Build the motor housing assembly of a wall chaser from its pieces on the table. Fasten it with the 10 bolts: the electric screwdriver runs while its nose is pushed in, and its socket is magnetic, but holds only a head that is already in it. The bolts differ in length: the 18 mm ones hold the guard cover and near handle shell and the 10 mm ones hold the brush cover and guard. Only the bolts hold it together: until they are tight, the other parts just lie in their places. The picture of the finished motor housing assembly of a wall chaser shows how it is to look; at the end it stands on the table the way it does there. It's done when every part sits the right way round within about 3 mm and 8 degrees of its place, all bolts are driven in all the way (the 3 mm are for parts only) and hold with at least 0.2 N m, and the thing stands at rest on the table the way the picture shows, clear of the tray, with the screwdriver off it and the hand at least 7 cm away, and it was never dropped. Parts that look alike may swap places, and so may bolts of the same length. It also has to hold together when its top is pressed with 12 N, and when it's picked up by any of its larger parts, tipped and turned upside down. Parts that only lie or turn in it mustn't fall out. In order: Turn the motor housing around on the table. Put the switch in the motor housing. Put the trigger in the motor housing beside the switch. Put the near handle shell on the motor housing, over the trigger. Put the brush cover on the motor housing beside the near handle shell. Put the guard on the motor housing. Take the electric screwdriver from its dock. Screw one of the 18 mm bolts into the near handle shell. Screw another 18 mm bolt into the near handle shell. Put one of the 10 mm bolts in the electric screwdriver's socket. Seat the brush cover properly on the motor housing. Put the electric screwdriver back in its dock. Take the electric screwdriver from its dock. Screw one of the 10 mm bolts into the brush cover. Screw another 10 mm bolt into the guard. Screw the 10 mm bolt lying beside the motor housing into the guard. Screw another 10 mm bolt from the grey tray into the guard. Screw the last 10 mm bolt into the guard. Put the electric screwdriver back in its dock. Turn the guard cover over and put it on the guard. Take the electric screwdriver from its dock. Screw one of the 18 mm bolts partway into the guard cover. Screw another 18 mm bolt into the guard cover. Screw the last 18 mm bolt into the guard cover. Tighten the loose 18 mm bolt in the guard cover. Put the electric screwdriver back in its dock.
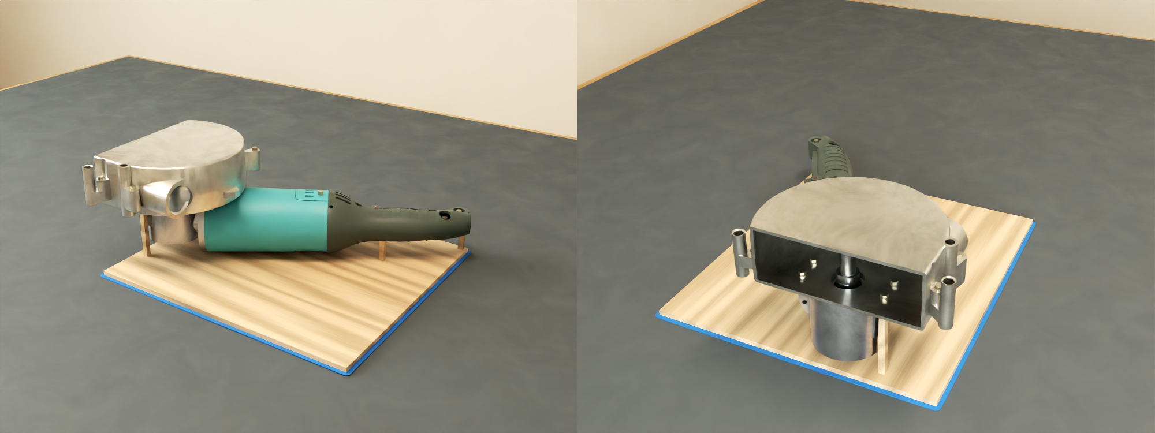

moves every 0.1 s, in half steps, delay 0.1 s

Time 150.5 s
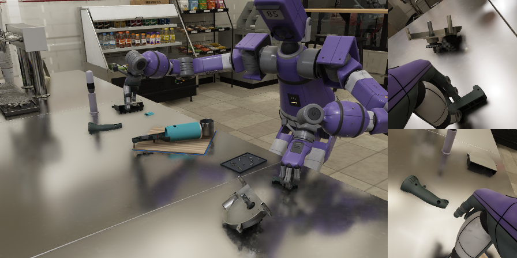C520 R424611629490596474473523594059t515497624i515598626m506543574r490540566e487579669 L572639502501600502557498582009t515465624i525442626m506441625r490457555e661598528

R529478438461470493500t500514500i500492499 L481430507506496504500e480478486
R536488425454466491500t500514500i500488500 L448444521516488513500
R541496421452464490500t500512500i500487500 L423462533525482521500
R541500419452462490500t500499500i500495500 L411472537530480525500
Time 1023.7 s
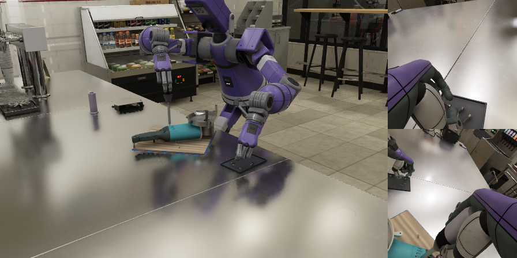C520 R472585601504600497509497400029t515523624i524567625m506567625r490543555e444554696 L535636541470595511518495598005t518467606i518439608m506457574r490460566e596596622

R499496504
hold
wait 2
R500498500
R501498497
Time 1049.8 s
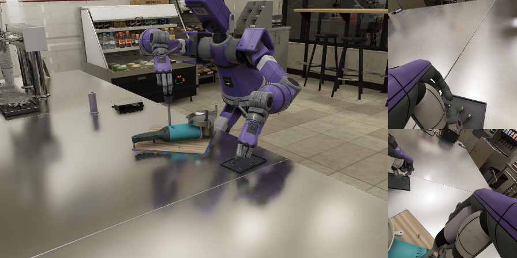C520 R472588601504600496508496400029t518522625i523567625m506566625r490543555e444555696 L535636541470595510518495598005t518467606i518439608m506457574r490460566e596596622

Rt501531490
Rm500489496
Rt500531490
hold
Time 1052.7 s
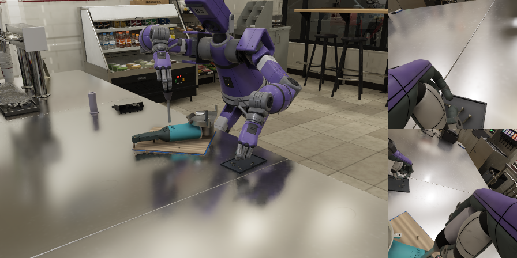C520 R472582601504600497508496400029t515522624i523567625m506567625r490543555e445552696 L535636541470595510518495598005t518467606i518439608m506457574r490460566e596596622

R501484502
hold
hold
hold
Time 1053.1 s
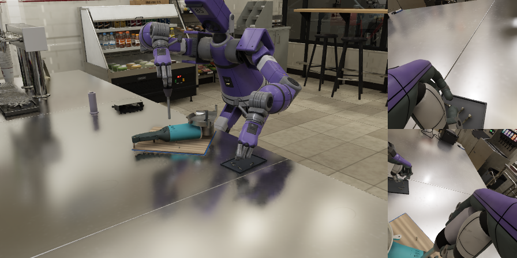C520 R472580601504600497508496400029t515522624i523567625m506567625r490543555e445551696 L535636541470595510518495598005t518467606i518439608m506457574r490460566e596596622

hold
hold
hold
hold
R501498502
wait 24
Ri499485495
hold
Ri498485495
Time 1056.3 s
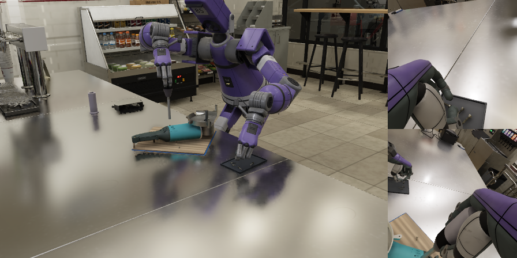C520 R472580601504600497508496400029t515523624i525566625m506567625r490543555e445551696 L535636541470595510518495598005t518467606i518439608m506457574r490460566e596596622

hold
Rt503530490
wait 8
Rt504530490
hold
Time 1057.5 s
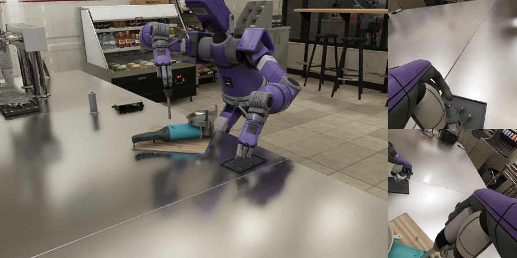C520 R472580601504600497508496400029t515523624i524566625m506567625r490543555e445551696 L535636541470595510518495598005t518467606i518439608m506457574r490460566e596596622

hold
hold
hold
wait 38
Rt504530490
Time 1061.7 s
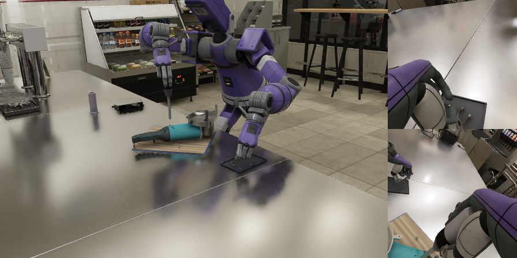C520 R472580601504600497508496400029t515523624i524567625m506567625r490543555e445551696 L535636541470595510518495598005t518467606i518439608m506457574r490460566e596596622

hold
hold
Ri497484495
Rt502530490
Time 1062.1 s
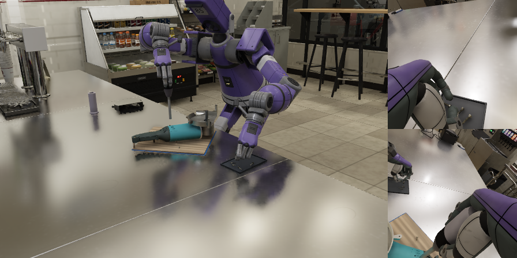C520 R472580601504600497508496400029t517523624i524567625m506567625r490543555e445551696 L535636541470595510518495598005t518467606i518439608m506457574r490460566e596596622

hold
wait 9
Rt501530490
hold
hold
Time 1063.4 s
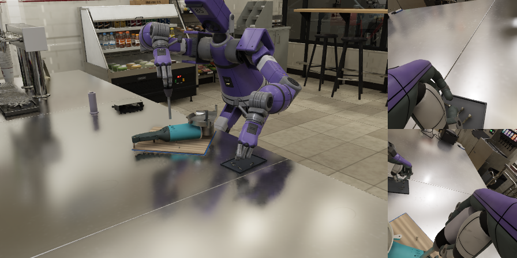C520 R472580601504600497508496400029t516523624i524567625m506567625r490543555e445551696 L535636541470595510518495598005t518467606i518439608m506457574r490460566e596596622

hold
Rt503530490
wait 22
L500500500500502500500t500502500i500498500
L498506501498512501500
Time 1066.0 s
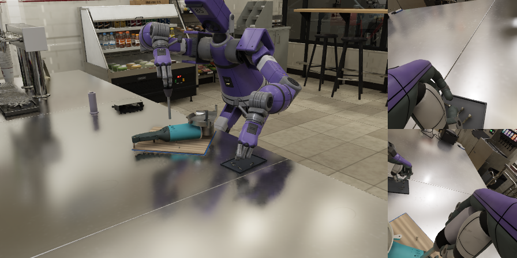C520 R472580601504600497508496400029t515523624i524567625m506567625r490543555e445551696 L535636541470595511518495598005t518467606i518439608m506457574r490460566e596596622

L494514502496526501500
L492526501494536502500
L491532499492538503500
Rm499487494 L492526501494526502500
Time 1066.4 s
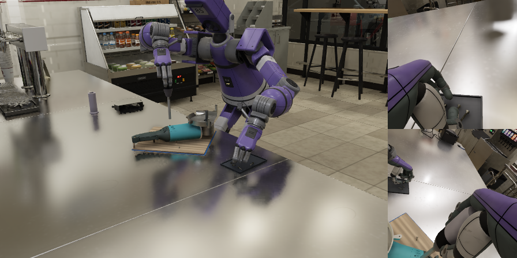C520 R472580601504600497508496400029t515523624i524567625m506567625r490543555e445551696 L534641541472595514541499591007t518469606i518437608m506457574r490460566e593597622

L497518503
L501512502500504500500
Rm500487495 L501510502500502500500
L500504500
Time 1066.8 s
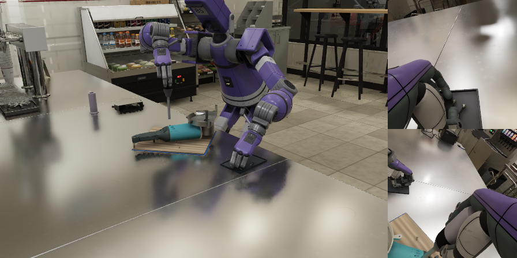C520 R472580601504600497508496400029t515523624i524567625m506567625r490543555e445551696 L534644541472595514546500589007t518469606i518437608m506457574r490460566e592598622

hold
hold
hold
hold
hold
hold
Li499500500
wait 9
L503502501
hold
hold
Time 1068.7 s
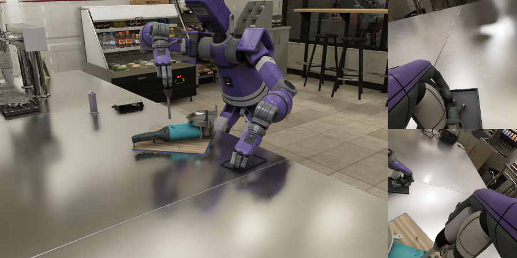C520 R472580601504600497508496400029t515523624i524567625m506567625r490543555e445551696 L534644541472595514545500589007t518469606i518437608m506457574r490460566e592598622

L501504502
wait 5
Rt502530490
hold
Le492510503
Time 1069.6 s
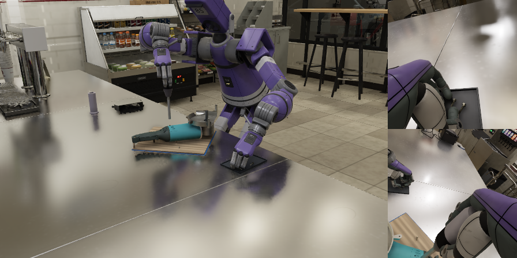C520 R472580601504600497508496400029t515523624i524567625m506567625r490543555e445551696 L534644541472595514545501589008t518469606i518437608m506457574r490460566e592599622

hold
hold
Lt500495500i501505500
L500502500
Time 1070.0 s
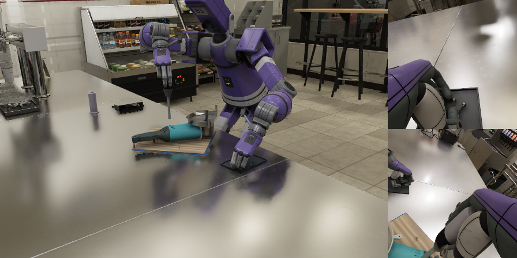C520 R472580601504600497508496400029t515523624i524567625m506567625r490543555e445551696 L534644541472595514545500589007t518469606i518437608m506457574r490460566e592600622

Li501505500
Li500505500
Li500505500
Lt499499500i500505500
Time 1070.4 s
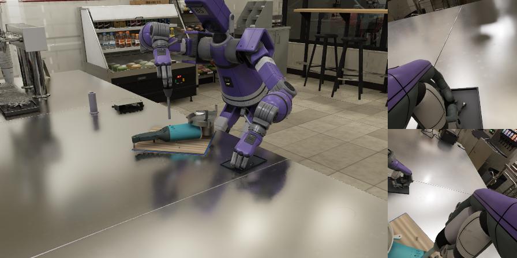C520 R472580601504600497508496400029t515523624i524567625m506567625r490543555e445551696 L534644541472595514545500589000t518464606i519443608m506457574r490460566e592600622

Lt500498500i501505500
Lt500497500
L500502500t500496500
Lt500496500
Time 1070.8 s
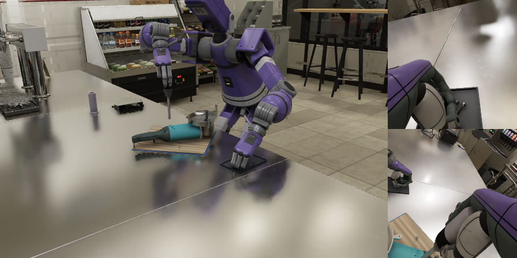C520 R472580601504600497508496400029t515523624i524567625m506567625r490543555e445551696 L534644541472595514545500589000t518462606i519449608m507457574r490460566e591600622

Lt500499499i500503498
Lt500495496i501507495m500500498r500500498
Lt501490493i502512492m500500497r500500497
Lt502488493i503512492m500500497r500500497
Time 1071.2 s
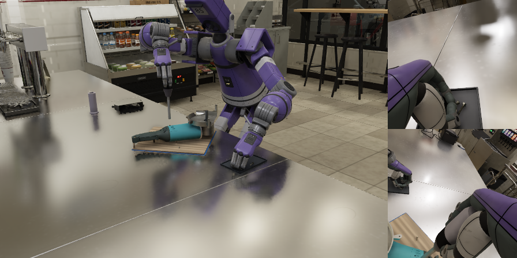C520 R472580601504600497508496400029t515523624i524567625m506567625r490543555e445551696 L534644541472595514545500589000t518461606i519449608m507457574r490460566e591600622

Lm500500497r500500497
Lm500500497r500500497
Lm500500497r500500497
Lm500500497r500500497
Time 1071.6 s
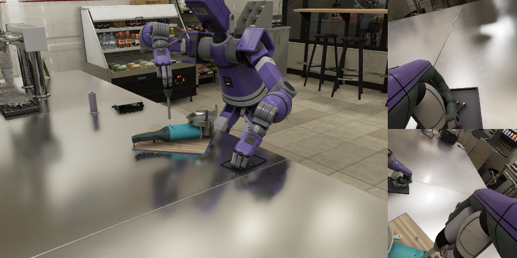C520 R472580601504600497508496400029t515523624i524567625m506567625r490543555e445551696 L534644541472595514545500589000t518461606i519449608m507456570r490460561e591600622

Lm500500497r500499497
Lm500500497
Lt501489493m500500497r500499498
Lr500499498
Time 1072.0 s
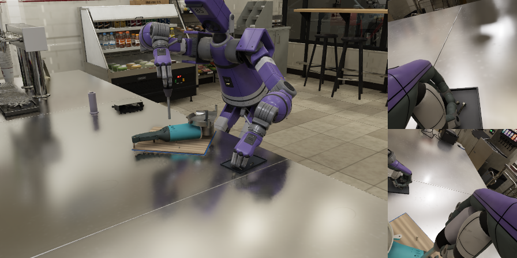C520 R472580601504600497508496400029t515523624i524567625m506567625r490543555e445551696 L534644541472595514545500589000t518461606i519449608m507456565r490459558e591600622

Lm500499498
Lr500499499e480526509
hold
hold
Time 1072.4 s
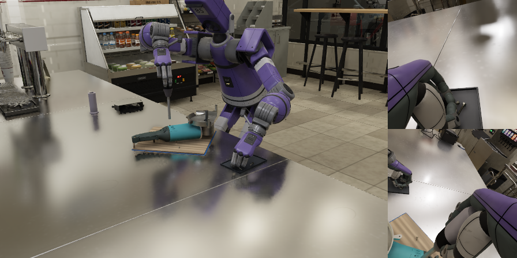C520 R472580601504600497508496400029t515523624i524567625m506567625r490543555e445551696 L534644541472595514545500589000t518461606i519449608m507455563r490457556e589603623

hold
L500502500
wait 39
R498488501 L502494499
R495476504501504497500 L503484501
R487478516503516490500 L501458502
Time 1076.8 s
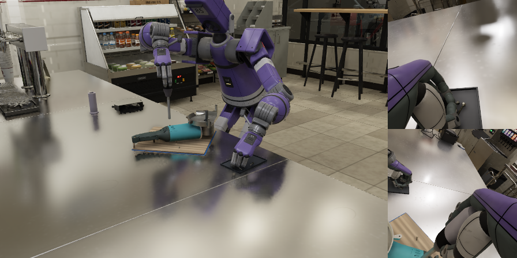C520 R472579601504600497508496400029t515523624i524567625m506567625r490543555e445550696 L534644541472595514546500589000t518461606i519449608m507455563r490457556e589603623

R474492527503528484500 L501436502
R464498536503534480500e464498541 L499412503
R463498545504538475500t503530490 L498400505e508464486
R463498550506540475500e461502551 L495390508
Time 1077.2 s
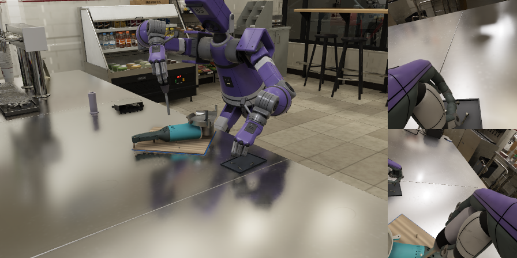C520 R467577608516599497486499401029t515523624i524567625m506567625r490543555e438550704 L534628542472595514545500589000t518461606i519449608m507455563r490457556e591596621

R462502552507540474500 L486400520504504499500e497470480
R463492550504540475500e467496555 L467412533509506501500
R460504553506540475500 L447448558515510501500e478494487
R462492548504540475500e472498553 L436468568515512501500
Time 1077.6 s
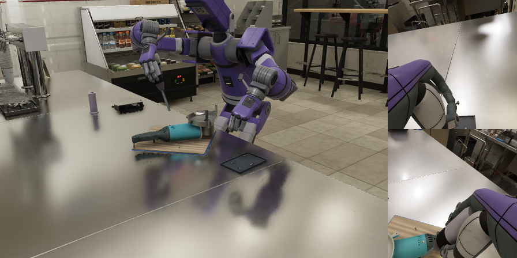C520 R459577618534594492458508410029t515523624i524567625m506567625r490543555e430552715 L529608548472594519548497588000t518461606i519449608m507455563r490457556e590590618

R463506550508540476500 L430498577517514500500t501489494e473518497
R464494547506540476500e480498550 L429496575517514500500
R462506548507540474500 L431504579519516499500
R462496546504540475500 L431492574518514502500i503512491
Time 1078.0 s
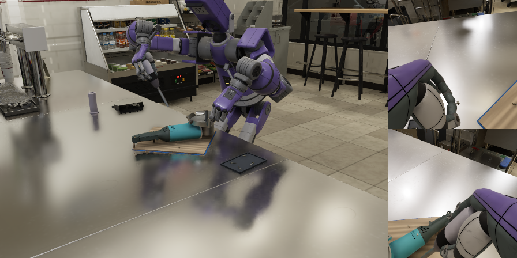C520 R452577629547587484435522427029t515523624i524567625m506567625r490543555e425553726 L514606564475591533557486581000t518461606i519449608m507455563r490457556e583592618

R463504550506540476500 L430498577520514501500
R465498549506538476500 L431494572518514502500
R465496551506540475500e490500553 L430496570517514500500
R465498551506540475500 L428500571517514500500e449512500
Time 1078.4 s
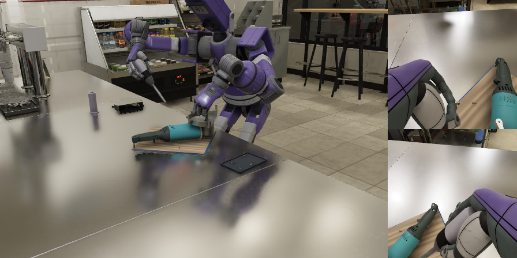C520 R445577637555579473423536447029t515523624i524567625m506567625r490543555e423555734 L501606579478586545564478573000t518461606i519449608m507455563r490457556e576594618

R466502553506540475500e492502554 L427504574518514502500
R467508550506540475500 L428506576517514500500e444520504
R466498547504540477500t504530491e497500550 L428490576516514503500
R466504547506538476500 L429498579517514500500
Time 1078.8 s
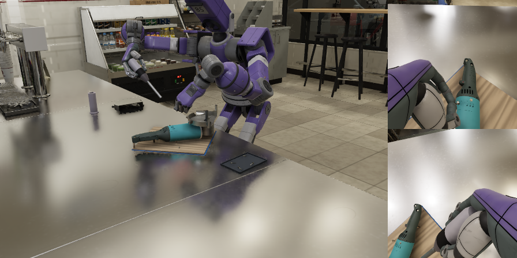C520 R437577648559569458419553473029t514523624i524567625m506568625r490543555e421556746 L485605595483580558571469563000t518461606i519449608m507455563r490457556e565596619

R468494546506538475500 L430496577517512500500
R469500548506538475500 L431508579517512500500
R469500548504540477500 L428508577518514502500
R476508539505534479500 L429506575518514502500
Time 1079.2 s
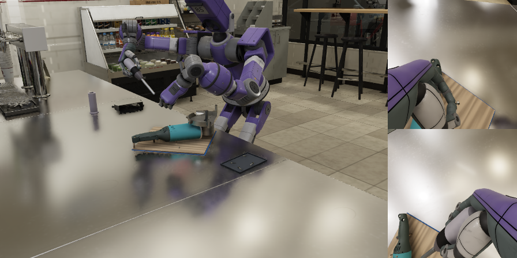C520 R430577657556560443427568499029t515523624i524567626m506568625r490543555e421557756 L469605613490571569577462551000t518461606i519449608m507455563r490457556e552597623

R487512522505526483500 L432500570515512501500
R496510506503516490500 L443498559513510502500e452496515
R502506495i498483494e499498498 L460498547510508503500e472492506
R506502493t504529490 L478500527507504502500
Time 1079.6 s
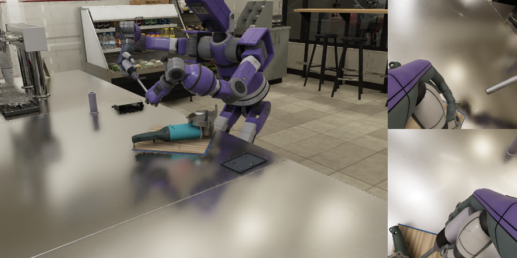C520 R426580662551555433437576515029t515523625i524567626m506568625r490543555e421559761 L454606630497562579582457537000t518461606i519449608m507455563r490457556e538597628

R507500495 L491496510
R503504497 L499502503500500500500
hold
hold
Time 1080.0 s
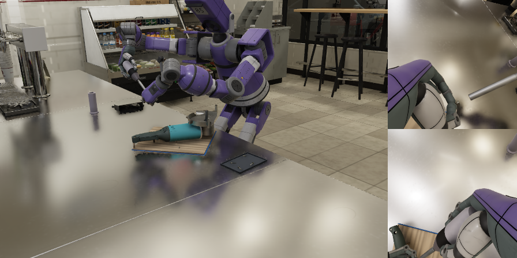C520 R427580661551555434437576515029t515524624i525567625m506568625r490543555e421558761 L452605632497560580583457535000t518461606i519449608m507455563r490457556e537596628

R502498499
hold
hold
hold
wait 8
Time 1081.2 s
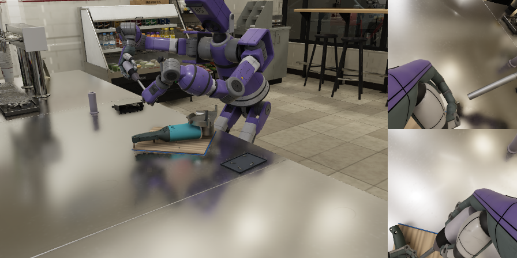C520 R427580661551555434437576515029t515524624i525567625m506568625r490543555e421558760 L452605632497560580583457535000t518461606i519449608m507455563r490457556e537596628

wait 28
R502498499
R507500495
R508500493
R508500493
R506500493
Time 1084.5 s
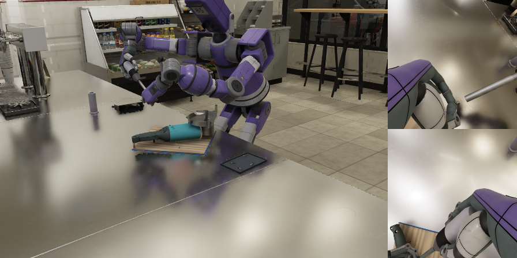C520 R429581660551555434437576515029t515524624i525567625m506568625r490543555e421558759 L452605632497560580583457535000t518461606i519449608m507455563r490457556e537596628

R505500496i496482494 L500498500
R504500499
R502500499i497482494
hold
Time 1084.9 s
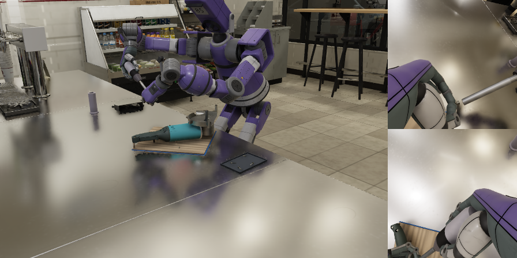C520 R430581659551555434437576515029t516524624i523567625m506568625r490543555e421558759 L452605632497560580583457535000t518461606i519449608m507455563r490457556e537596628

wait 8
Rt502529490
hold
hold
hold
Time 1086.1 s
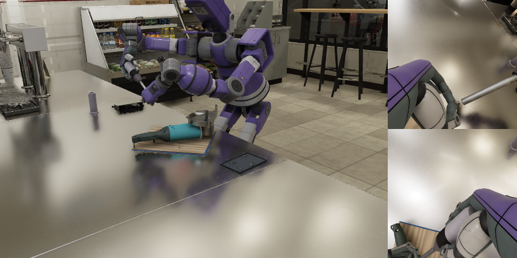C520 R430581659551555434437576515029t515524624i523567625m506568625r490543555e421558758 L452605632497560580583457535000t518461606i519449608m507455563r490457556e537596628

hold
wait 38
Lt500489494
hold
hold
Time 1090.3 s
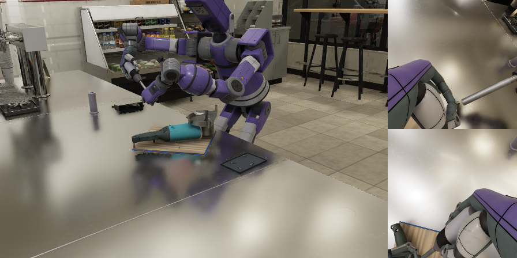C520 R430581659551555434437576515029t515524624i523567625m506568625r490543555e421558758 L452605632497560580583457535000t517461606i519449608m507455563r490457556e537596628

hold
hold
Lt501489494
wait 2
R499498498
R497498497
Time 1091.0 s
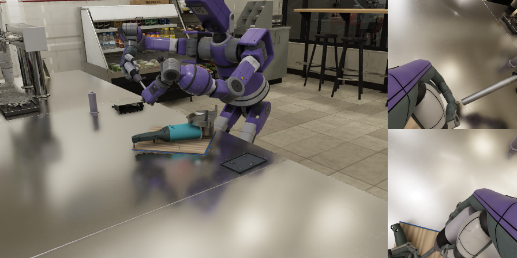C520 R430581659551555434437576515029t515524624i523567625m506568625r490543555e421558758 L452605632497560580583457535000t517461606i519449608m507455563r490457556e537596628

hold
R499500498
hold
hold
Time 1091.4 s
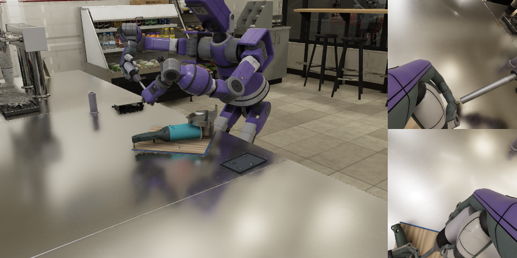C520 R429581658551555434437576515029t515524624i523567625m506568625r490543555e421558758 L452605632497560580583457535000t517461606i519449608m507455563r490457556e537596628

hold
hold
hold
hold
hold
hold
hold
Rm500486494
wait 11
R501498502
Lt502489494
hold
hold
hold
Rt504529490
hold
hold
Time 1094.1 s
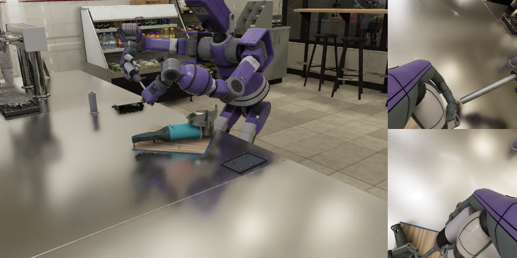C520 R429581658551555434437576515029t515524624i523567625m506568625r490543555e421558758 L452605632497560580583457535000t517461606i519449608m507455563r490457556e537596628

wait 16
Rt503528490
hold
Rt502529491
Ri498483494
hold
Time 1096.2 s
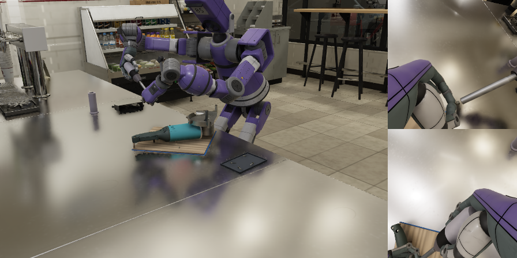C520 R429581658551555434437576515029t514523624i524567625m506568625r490543555e421558758 L452605632497560580583457535000t517461606i519449608m507455563r490457556e537596628

Rt503529491
Rt504529491
hold
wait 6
Rt505529491
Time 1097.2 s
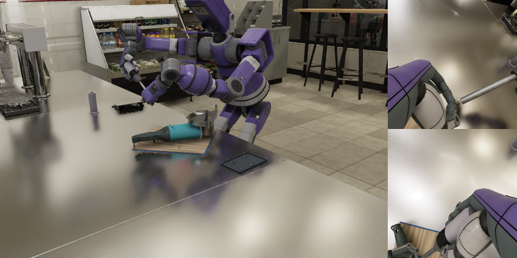C520 R429581658551555434437576515029t514523624i524567625m506568625r490543555e421558758 L452605632497560580583457535000t517461606i519449608m507455563r490457556e537596628

hold
hold
R502496499
R502494499
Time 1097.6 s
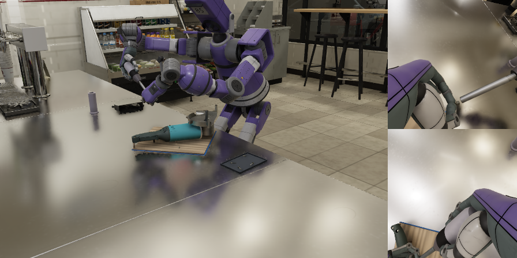C520 R429581658551555434437576515029t516523624i524567625m506568625r490543555e421558758 L452605632497560580583457535000t517461606i519449608m507455563r490457556e537596628

Rt503529491
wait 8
Rt502529491
hold
hold
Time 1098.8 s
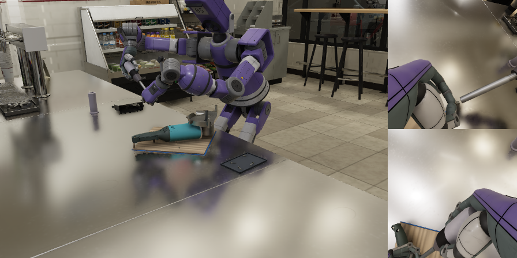C520 R429581658551555434437576515029t516523624i524567625m506568625r490543555e421558758 L452605632497560580583457535000t517461606i519449608m507455563r490457556e537596628

hold
Rt503529490
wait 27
Rt504529491
hold
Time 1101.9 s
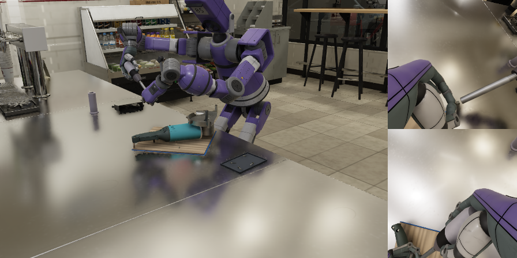C520 R429581658551555434437576515029t515524624i524567625m506568625r490543555e421558758 L452605632497560580583457535000t517461606i519449608m507455563r490457556e537596628

hold
Lt503489495
hold
hold
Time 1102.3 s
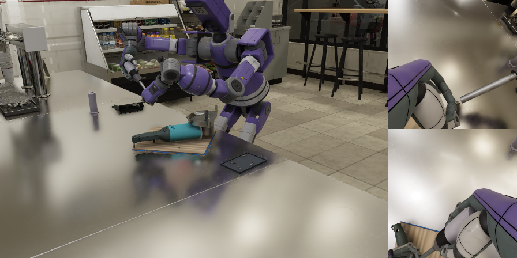C520 R429581658551555434437576515029t515523624i524567625m506568625r490543555e421558758 L452605632497560580583457535000t517461606i519449608m507455563r490457556e537596628

Rt503529490
hold
Li503512490
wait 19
Rt502529491
hold
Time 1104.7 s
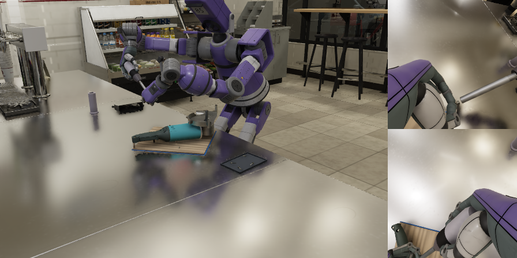C520 R429581658551555434437576515029t515524624i524567625m506568625r490543555e421558758 L452605632497560580583457535000t518461606i519449608m507455563r490457556e537596628

hold
hold
Rt503529490
hold
